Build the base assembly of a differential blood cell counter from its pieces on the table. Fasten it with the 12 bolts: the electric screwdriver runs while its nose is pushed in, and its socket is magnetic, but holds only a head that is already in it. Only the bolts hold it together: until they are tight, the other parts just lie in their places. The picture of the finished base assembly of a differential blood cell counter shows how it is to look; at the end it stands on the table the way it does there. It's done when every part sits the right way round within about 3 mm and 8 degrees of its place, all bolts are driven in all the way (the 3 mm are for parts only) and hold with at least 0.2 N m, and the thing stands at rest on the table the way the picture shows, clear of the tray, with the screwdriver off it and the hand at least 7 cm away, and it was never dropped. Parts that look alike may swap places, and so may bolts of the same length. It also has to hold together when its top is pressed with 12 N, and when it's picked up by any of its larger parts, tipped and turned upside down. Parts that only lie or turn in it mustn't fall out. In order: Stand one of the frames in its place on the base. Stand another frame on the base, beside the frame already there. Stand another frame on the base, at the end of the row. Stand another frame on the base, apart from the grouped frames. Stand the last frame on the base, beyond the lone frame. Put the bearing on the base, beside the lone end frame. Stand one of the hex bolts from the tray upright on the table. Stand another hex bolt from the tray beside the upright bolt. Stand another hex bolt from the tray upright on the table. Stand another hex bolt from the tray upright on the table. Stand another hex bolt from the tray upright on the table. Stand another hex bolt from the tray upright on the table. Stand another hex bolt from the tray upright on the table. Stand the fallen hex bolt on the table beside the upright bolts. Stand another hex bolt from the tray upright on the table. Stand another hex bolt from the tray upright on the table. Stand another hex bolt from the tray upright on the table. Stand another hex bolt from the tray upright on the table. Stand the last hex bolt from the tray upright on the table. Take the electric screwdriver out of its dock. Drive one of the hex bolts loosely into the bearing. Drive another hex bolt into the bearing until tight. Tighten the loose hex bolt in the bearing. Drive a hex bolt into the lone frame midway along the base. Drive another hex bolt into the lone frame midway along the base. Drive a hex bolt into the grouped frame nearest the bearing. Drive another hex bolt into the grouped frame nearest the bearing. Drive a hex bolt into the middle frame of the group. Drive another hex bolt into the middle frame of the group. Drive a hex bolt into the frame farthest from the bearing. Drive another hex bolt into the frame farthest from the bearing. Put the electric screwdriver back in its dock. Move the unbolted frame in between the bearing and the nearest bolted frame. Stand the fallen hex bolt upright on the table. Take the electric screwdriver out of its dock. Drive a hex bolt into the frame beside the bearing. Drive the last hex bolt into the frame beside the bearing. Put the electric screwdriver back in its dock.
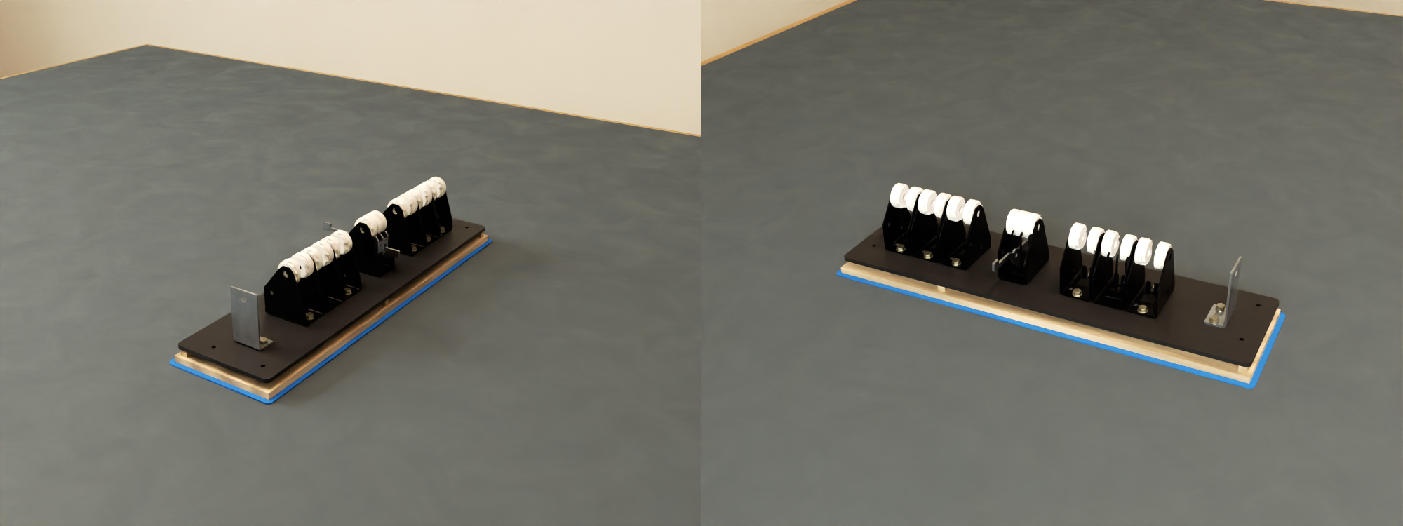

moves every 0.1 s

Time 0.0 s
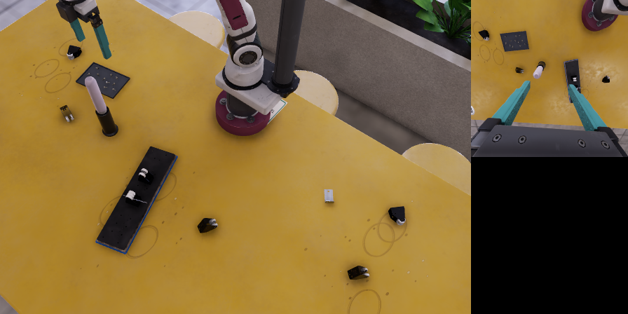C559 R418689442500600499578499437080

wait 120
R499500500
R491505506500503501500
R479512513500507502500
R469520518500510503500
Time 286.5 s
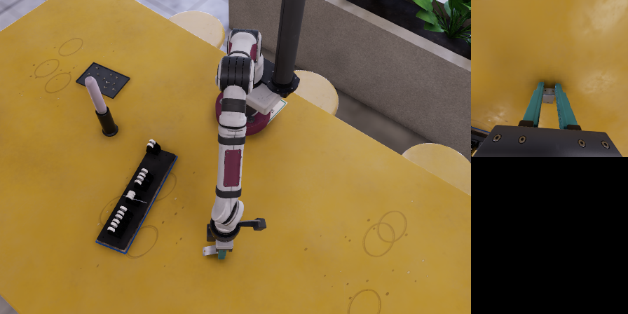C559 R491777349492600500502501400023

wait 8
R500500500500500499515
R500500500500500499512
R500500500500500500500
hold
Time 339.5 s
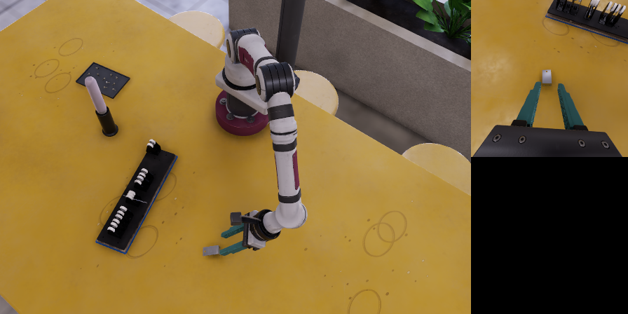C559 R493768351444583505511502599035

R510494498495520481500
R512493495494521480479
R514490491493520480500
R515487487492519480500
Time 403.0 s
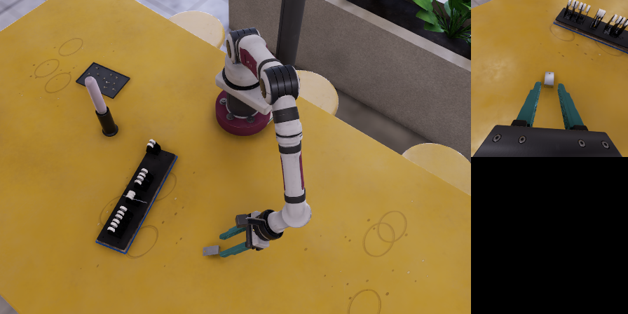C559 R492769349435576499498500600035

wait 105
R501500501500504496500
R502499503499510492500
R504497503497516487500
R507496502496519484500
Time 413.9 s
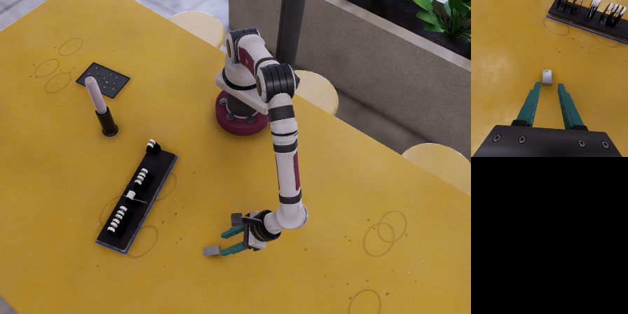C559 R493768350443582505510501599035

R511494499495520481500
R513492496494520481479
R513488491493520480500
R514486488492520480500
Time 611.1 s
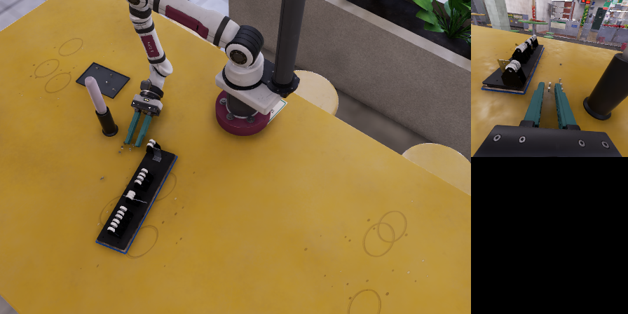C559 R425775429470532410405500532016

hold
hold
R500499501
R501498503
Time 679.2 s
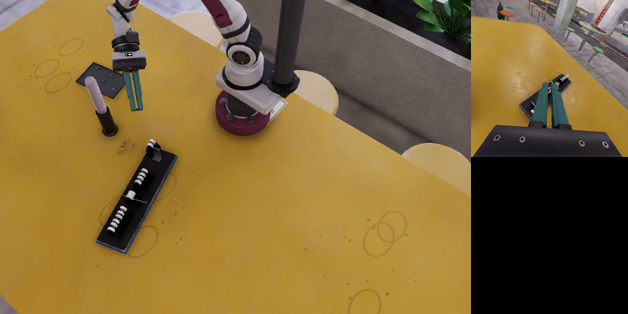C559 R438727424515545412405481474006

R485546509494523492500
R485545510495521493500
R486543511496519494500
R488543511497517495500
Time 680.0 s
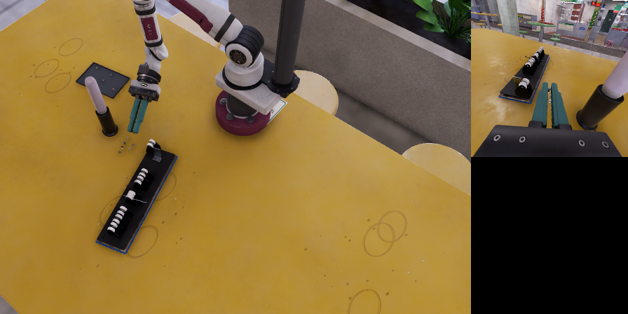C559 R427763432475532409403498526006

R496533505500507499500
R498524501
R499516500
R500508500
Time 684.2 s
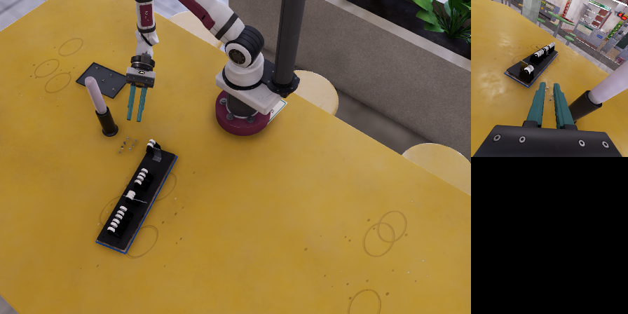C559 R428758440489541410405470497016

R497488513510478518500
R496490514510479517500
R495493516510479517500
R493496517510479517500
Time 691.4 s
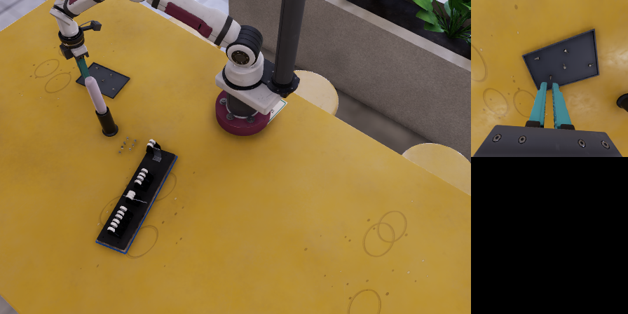C559 R381771492496600496562500421011

R505505504
R508507505
R509509506
R507509505
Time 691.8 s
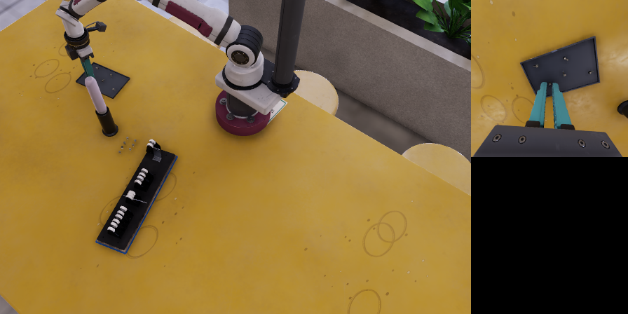C559 R384774495496600496562500421011

R505509503
R503507501
R501504501
hold
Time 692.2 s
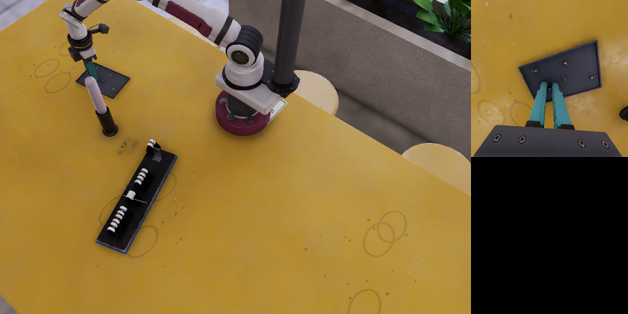C559 R385777495496600496562500421011

R500501500
R500501500500500500489
hold
hold
hold
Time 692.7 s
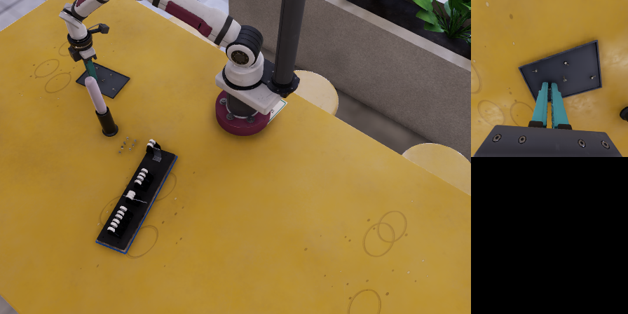C559 R385777495496600496562500421006

hold
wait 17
R501497499499501500500
R502492498499502499500
R509487493496506497500
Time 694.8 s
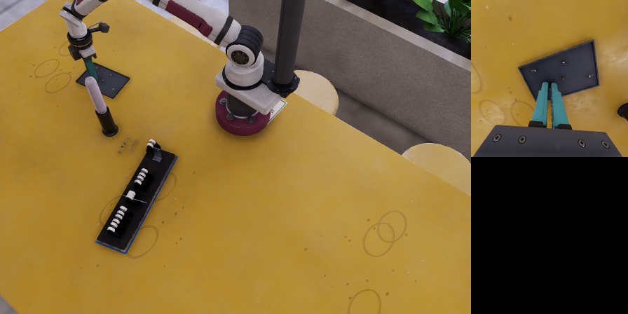C559 R386775495496600495560498420006

R519485486492511494500
R527485479488516491500
R532486474486520489500
R533486472486522487500
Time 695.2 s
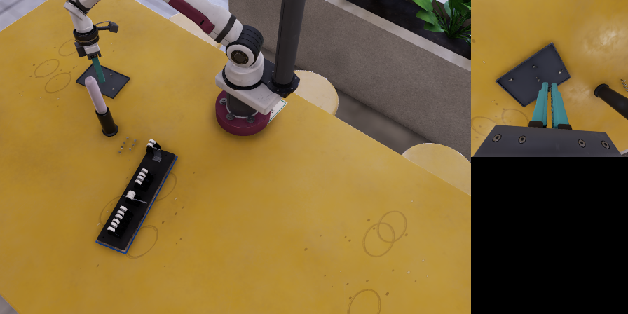C559 R397769486505598480538479410006

R532485471486522487500
R529484471485522486500
R527483470485522486500
R526485470486522485500
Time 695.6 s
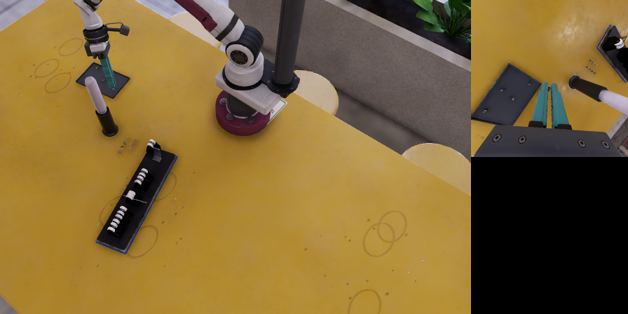C559 R408762474512590459503458409006

R524487470486522485500
R522488471487522485500
R520489472487522485500
R518491473487522484500
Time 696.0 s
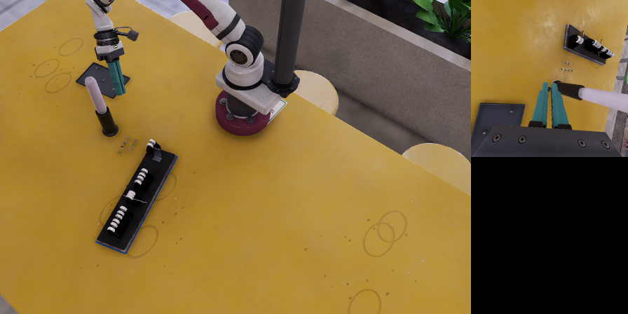C559 R417758462514579440467446422006

R515492474487522484500
R513493474487522484500
R511494476488522484500
R509497477488521483500
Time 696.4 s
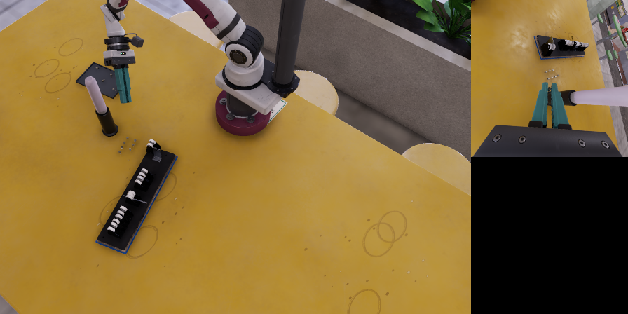C559 R422755452509565424434447447006

R506499478488521483500
R505502480488521484500
R504504483488521484500
R502507485489521484500
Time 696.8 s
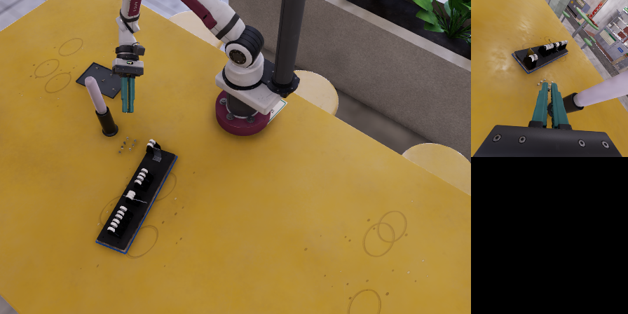C559 R424756444498550413412459478006

R500510487489521483500
R499513490489520483500
R498515492489520483500
R497518494489520484500
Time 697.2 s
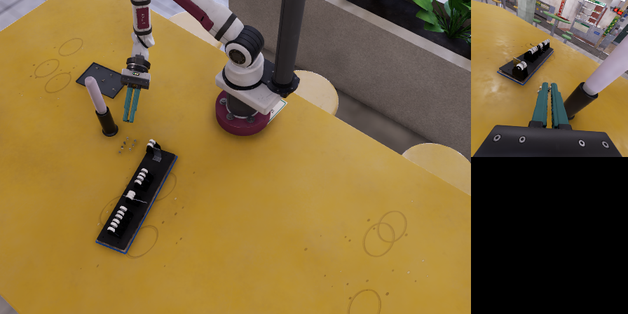C559 R423762440483538409402481510006

R495521497490520484500
R495523498492516487500
R497523499495511491500
R499520499498506495500
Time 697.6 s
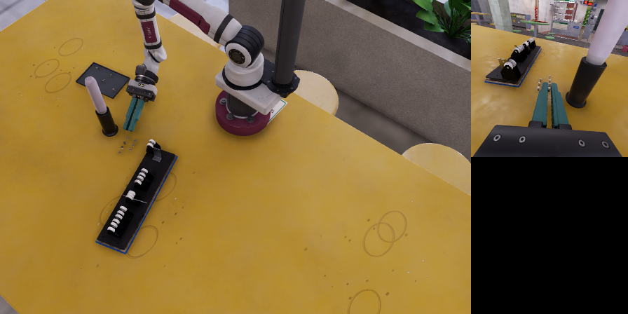C559 R421771439471531410405499531006

R500516500
R500510500500501500500
R500506500
hold
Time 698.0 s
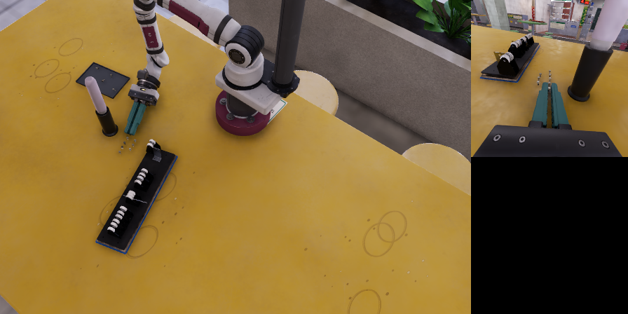C559 R421775439469531410405500532006

hold
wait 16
R500501500501500500514
R500501500501500500507
hold
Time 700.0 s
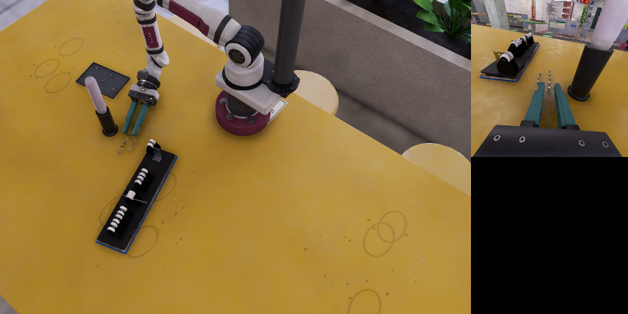C559 R421775439469532410405500532020

hold
hold
hold
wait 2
R500499500
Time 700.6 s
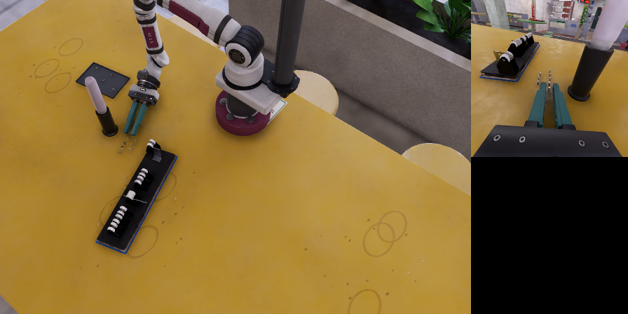C559 R421775439469532410405500532013

R501498502
R502496504
R503493506
R503488508
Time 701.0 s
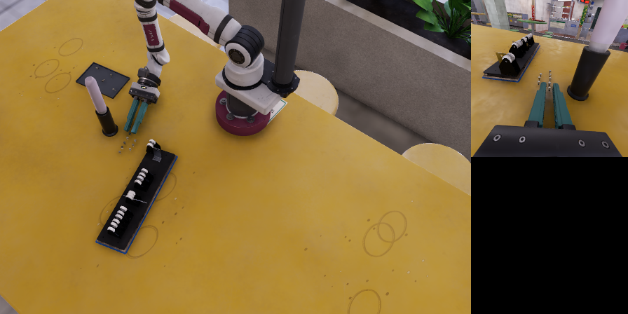C559 R422773441469532410405500532013

R503484508500498499500
R504480506500497497500
R507475504502493493500
R511471504504489489500
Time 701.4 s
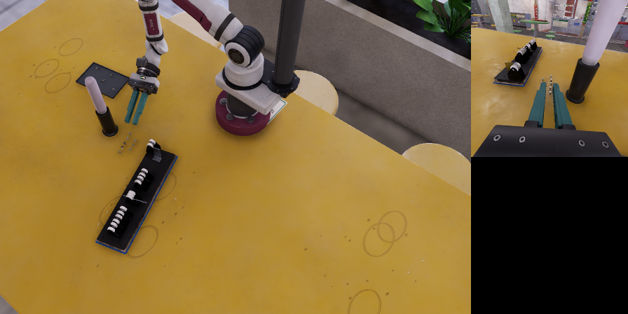C559 R424765444475535410404504528013

R512471506508486486500
R512474510511485484500
R509480517515487483500
R506486523519488483503
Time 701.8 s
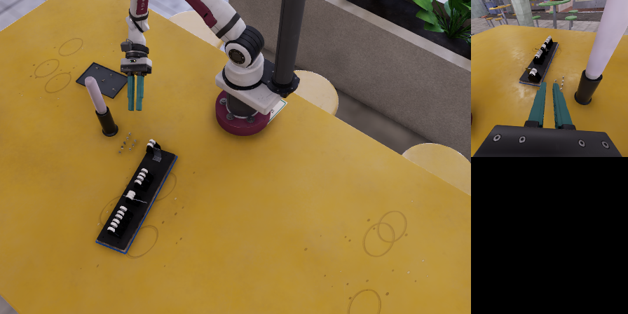C559 R429755448501551414403522512013

R501493529522491485500
R495499534524493488496
R489506538526496490500
R483511540528499493500
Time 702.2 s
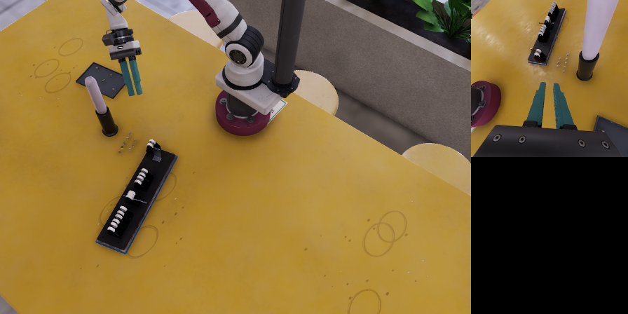C559 R428754461520574436407536512011

R476515542528501496500
R469516542528503499500
R466518541527504502500
R464520539526506505500
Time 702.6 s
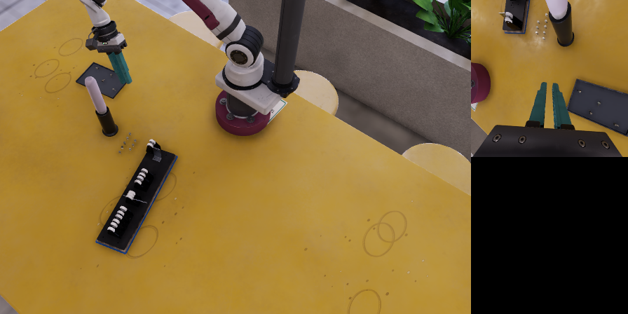C559 R417760478522592468409531528011

R461519538525507508500
R458518536523507510500
R460517530519506510500
R466515524515505509500
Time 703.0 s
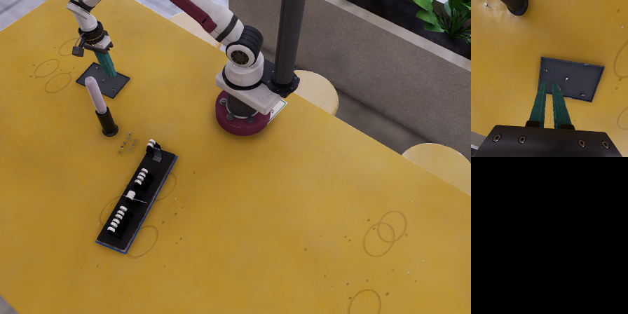C559 R401768492510599496411511543011

R478512514510504507500
R489508506506502504500
R496505501
hold
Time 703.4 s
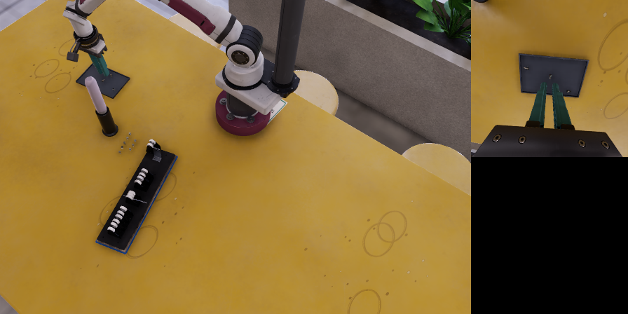C559 R395771496505600505412501547011

R500500500500500501500
hold
R500500500
hold
hold
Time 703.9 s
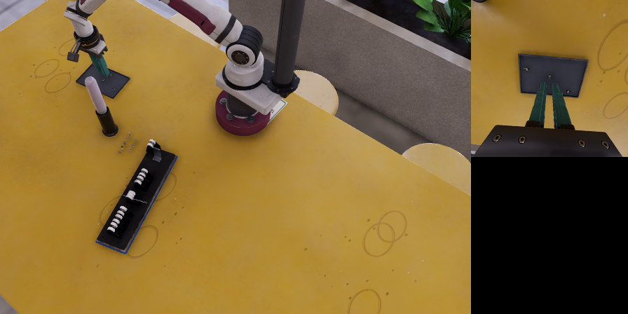C559 R395771496504600505412501547011

hold
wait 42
R498503497500499500500
R496506493500497500500
R496508491500496500500
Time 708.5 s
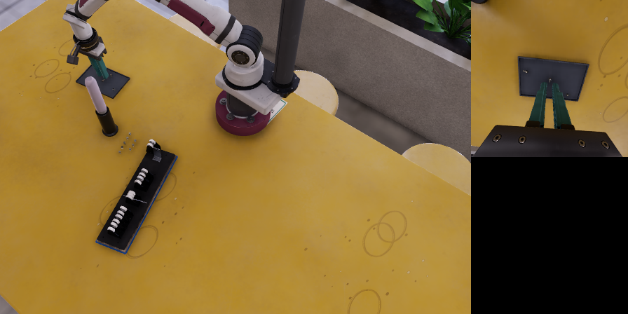C559 R394773494504600505411501545011

R496508490500496500500
R497508492500497500500
R498508494
R498506497
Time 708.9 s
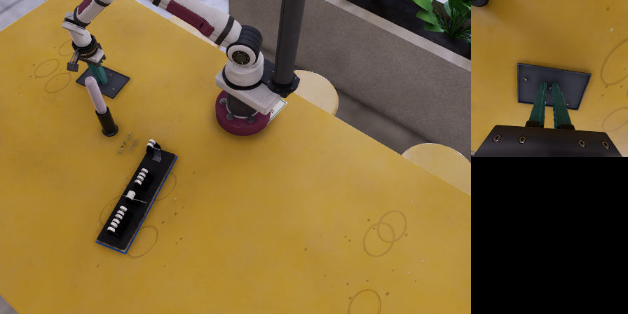C559 R393776492504600506409501542011

R499504499
hold
R500501500
hold
R500501500500500500489
hold
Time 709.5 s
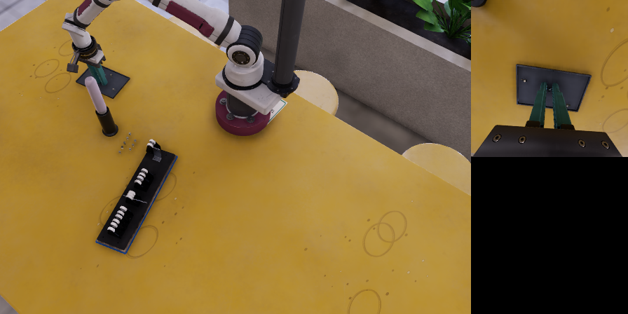C559 R393777491503600506409501542011

hold
hold
hold
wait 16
R501497499
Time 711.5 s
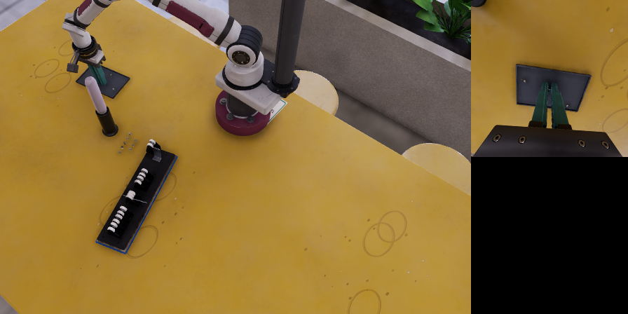C559 R393777492503600506409501542006

R502490498499499499500
R508482495497498497500
R517477490493497495500
R529480482488496492500
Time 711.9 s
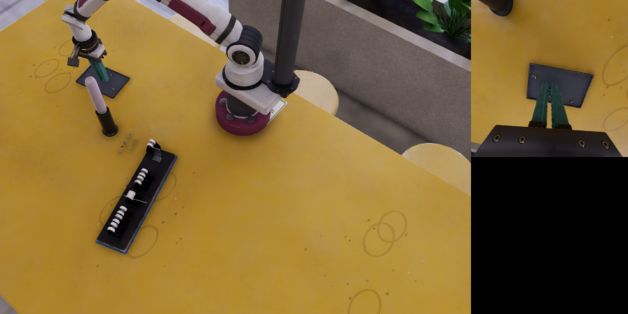C559 R398769488507600500408507539006

R538488474483494489500
R544495468480493489500
R546499465477494490500
R544501462475495492500
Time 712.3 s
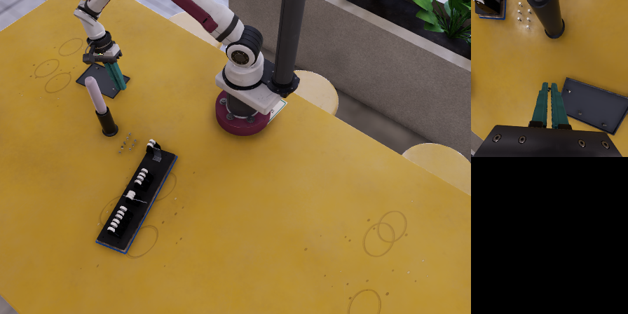C559 R415767475521594473407528526006

R540502459473495494500
R535501457472496497500
R531499456471498500500
R526498456471501503500
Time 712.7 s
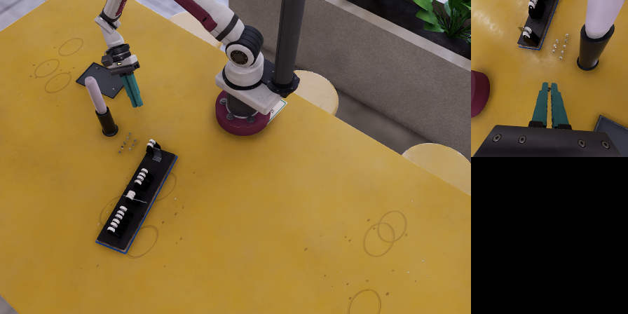C559 R429767458525577441407536508006

R520497457472503506500
R513496462473506509500
R507496467475509512500
R500498473478512514500
